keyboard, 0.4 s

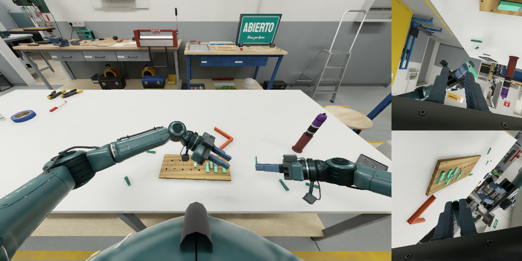R 232 429 277, -84 42 34, -53 -59 -60, 10. L 110 405 285, 86 39 -33, 34 6 94, 27. Base. Head 0 42. Camera 549, 0 67 74, 100 0 0

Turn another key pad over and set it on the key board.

R> a7 r4 s7 i3 q1 j3 x10 L> d1 r5 s3 k5 q1 l2
